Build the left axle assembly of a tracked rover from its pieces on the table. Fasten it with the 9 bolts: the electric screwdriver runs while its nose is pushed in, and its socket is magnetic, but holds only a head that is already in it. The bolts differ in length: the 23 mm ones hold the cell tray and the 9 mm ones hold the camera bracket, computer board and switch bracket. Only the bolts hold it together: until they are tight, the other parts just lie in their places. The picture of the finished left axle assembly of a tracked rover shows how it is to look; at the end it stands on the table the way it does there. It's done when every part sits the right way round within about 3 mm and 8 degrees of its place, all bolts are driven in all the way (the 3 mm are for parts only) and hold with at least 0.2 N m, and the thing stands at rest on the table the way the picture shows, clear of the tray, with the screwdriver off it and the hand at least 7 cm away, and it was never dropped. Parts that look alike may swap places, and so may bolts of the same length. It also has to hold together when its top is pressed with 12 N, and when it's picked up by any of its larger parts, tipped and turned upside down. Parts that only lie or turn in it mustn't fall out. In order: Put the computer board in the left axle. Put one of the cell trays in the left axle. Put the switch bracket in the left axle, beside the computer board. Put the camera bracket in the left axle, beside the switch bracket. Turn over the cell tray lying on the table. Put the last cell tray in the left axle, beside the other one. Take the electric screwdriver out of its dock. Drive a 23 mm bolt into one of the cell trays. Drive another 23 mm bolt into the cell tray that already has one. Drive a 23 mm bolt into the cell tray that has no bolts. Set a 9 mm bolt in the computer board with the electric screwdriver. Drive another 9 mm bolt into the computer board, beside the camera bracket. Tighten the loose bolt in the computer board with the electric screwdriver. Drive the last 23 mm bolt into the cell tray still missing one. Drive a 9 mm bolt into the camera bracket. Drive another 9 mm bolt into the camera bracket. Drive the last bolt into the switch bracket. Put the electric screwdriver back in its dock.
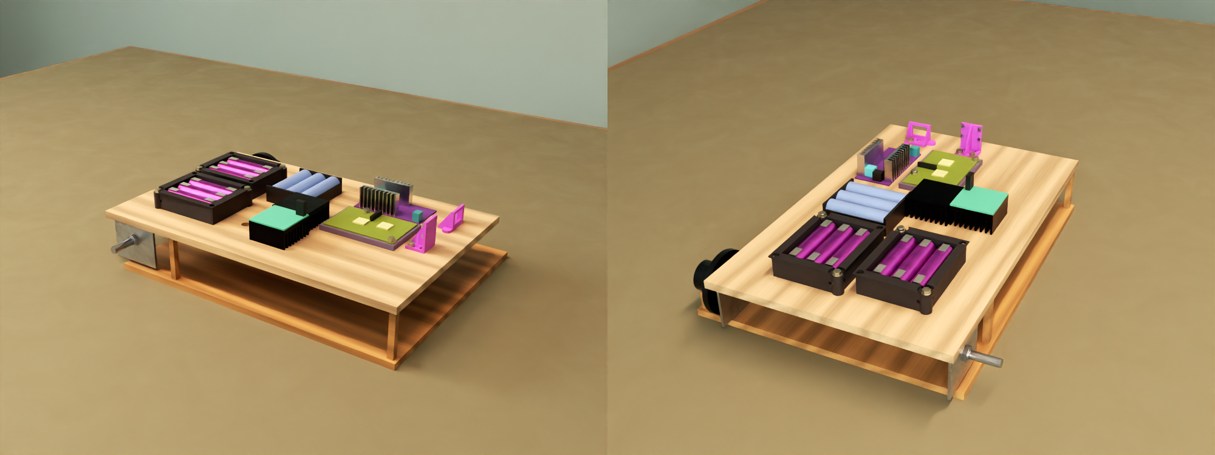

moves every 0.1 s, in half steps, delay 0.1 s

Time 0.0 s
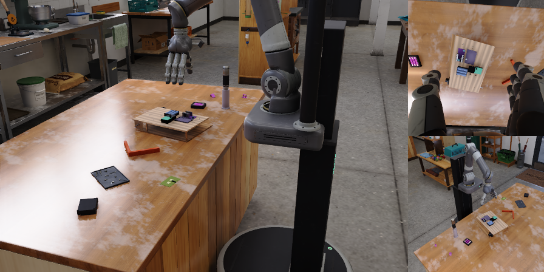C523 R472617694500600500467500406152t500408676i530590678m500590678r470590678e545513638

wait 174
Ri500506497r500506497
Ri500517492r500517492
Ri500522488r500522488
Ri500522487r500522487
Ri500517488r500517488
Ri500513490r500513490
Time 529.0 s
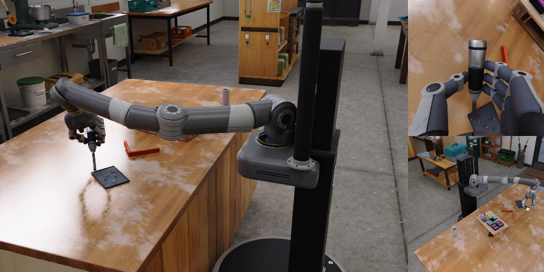C523 R383663629508585552597481516028t500473676i530524678m500524678r470524677e470624567

hold
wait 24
R508498504
R516500507
R521502511498502500500
R523506513
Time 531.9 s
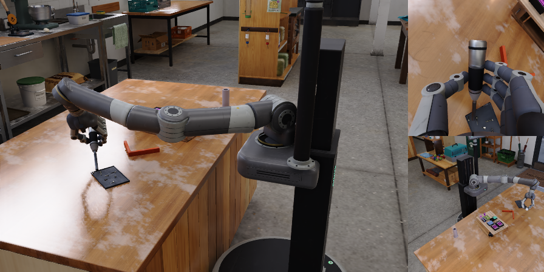C523 R385664630508585551597481516028t500473676i530524678m500524678r470524677e471625565

R516508509
R506508500r500485495
R502504496
R502500494
R502498492
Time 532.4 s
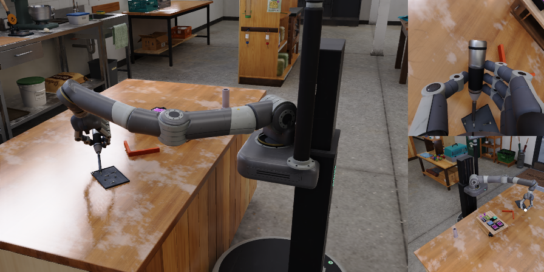C523 R388666631509586551597481516028t500473676i530524678m500524678r470524677e472626562

R502498492
R504498490
R505496486
R505496482
R505498482
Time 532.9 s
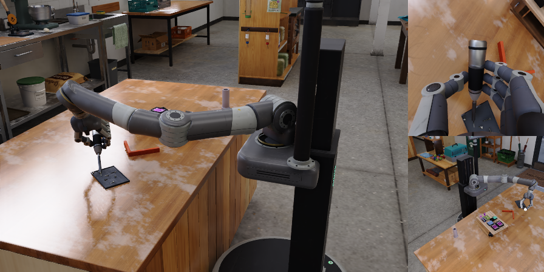C523 R389666628508586551597481516028t500473676i530524678m500524678r470524677e473626560

R507498480e505508488
R507498476m500484494
R507498476
R507496476
R507500476m500485495
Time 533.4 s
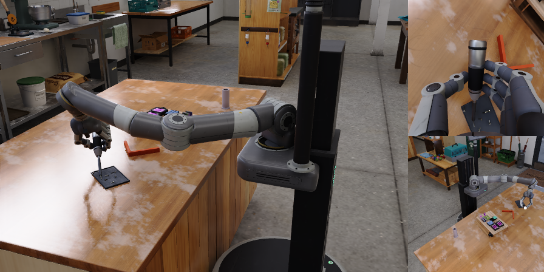C523 R390666621508586551597481516027t500473676i530524678m500524677r470524677e475628555

R505498478
R505498480
R503496482
R503496486
R502496490
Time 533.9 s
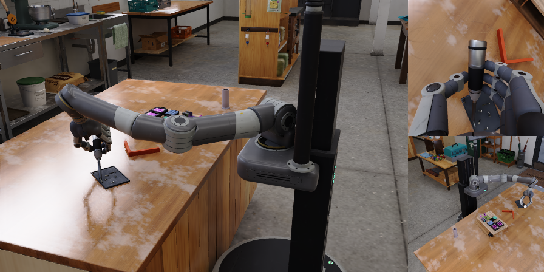C523 R391666616509586551597481516027t500473676i530524678m500524677r470524677e477628551

R500498490500498500500
R497498488500494500500
R495498486500490500500
R493498484500488500500
R495498484500490500500
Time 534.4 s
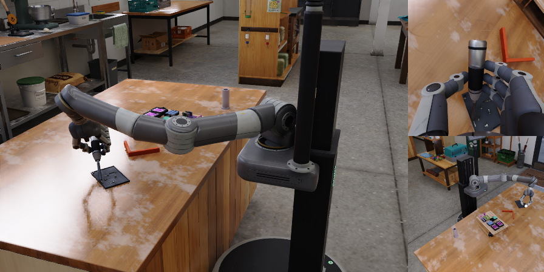C523 R391666612506586551596481521027t500473676i530524678m500524677r470524677e478628549

R501498486
R507498486
R509498484
R511498481
R513498481500500500500
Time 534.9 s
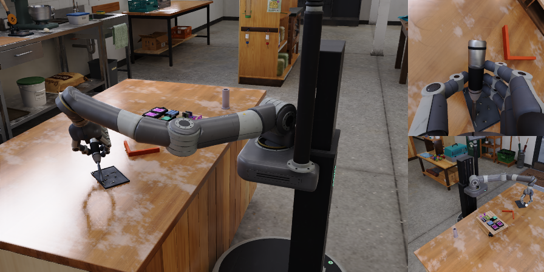C523 R392666608504586551595481524027t500473676i530524678m500524677r470524677e480628545

R511498485
R508498490
R504500496498502498500
R504504500494500498500
R502512508488500497500
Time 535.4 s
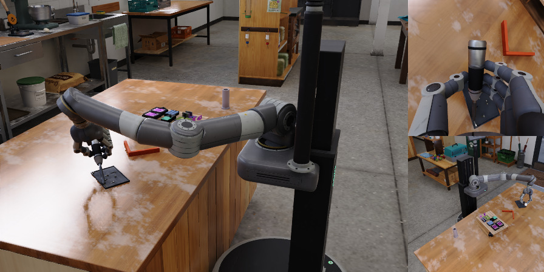C523 R394666605505586550595481525027t500473676i530524678m500524677r470524677e482628542

R498518510482500493500e481490529
R496514510486500495500
R500506504494500498500r500486495
hold
hold
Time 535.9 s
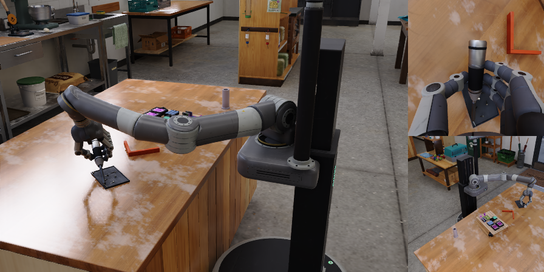C523 R394670607508591541594480527027t500473676i530524678m500524677r470524677e479626547

hold
hold
hold
hold
hold
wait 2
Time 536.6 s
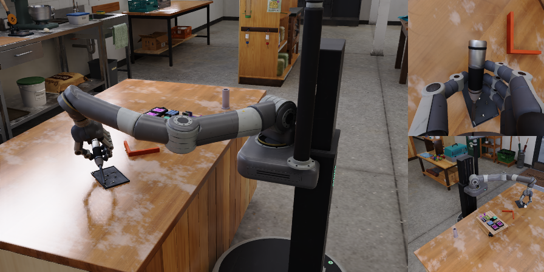C523 R394670607508591541594480527027t500473676i530524678m500524677r470524677e479626547

hold
hold
hold
hold
hold
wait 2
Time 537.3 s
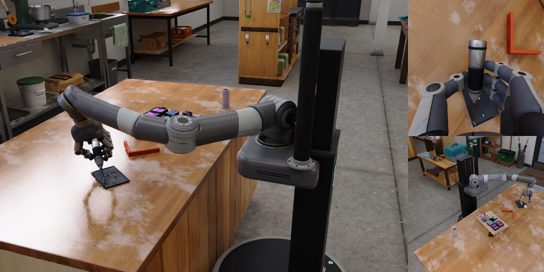C523 R394670607508591541594480527027t500473676i530524678m500524677r470524677e479626547

hold
hold
hold
hold
hold
hold
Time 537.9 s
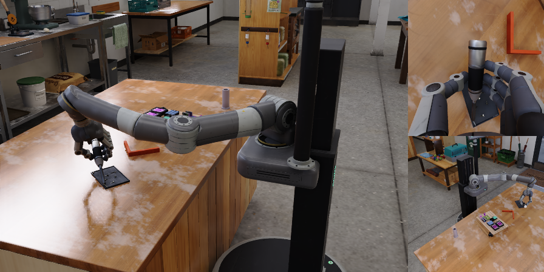C523 R394670607508591541594480527027t500473676i530524678m500524677r470524677e479626547

hold
hold
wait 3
R502498496
R502498494498498504500
R504500496495494514500
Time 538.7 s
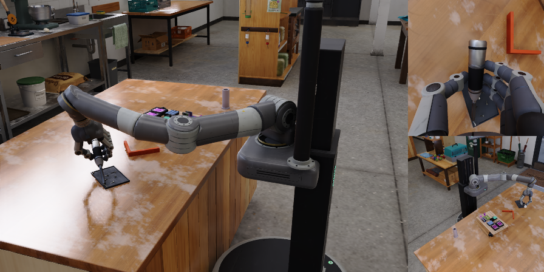C523 R394670607507591541594480527027t500473676i530524678m500524677r470524677e479626547

R504500498491490520500
R504498496489488525500
R504498498491490524500
R506498498491490524500
R506500498491490524500
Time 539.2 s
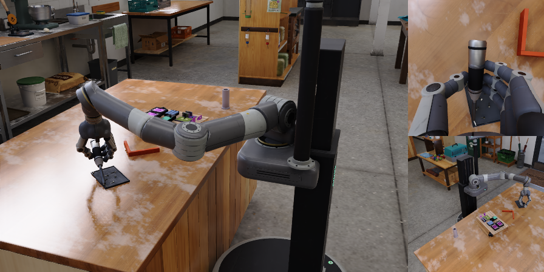C523 R394670607485593534593502536027t500473676i530524678m500524677r470524677e486628537

R506500498491490524500
R506500498491488524500
R506500498491488524500
R506500498491490524500
R506500500491490524500
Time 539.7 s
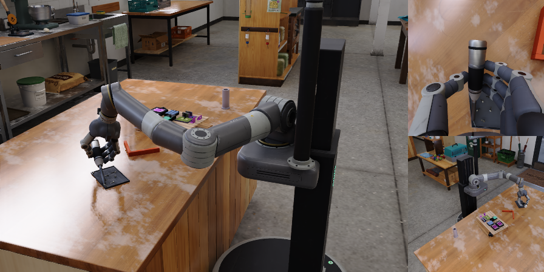C523 R394670607461589523586526544027t500473676i530524678m500524677r470524677e493630529

R506500500491490522500
R506500500491490522500
R506500498491490524500e513516487
R504500500491490524500
R504502500491488524500
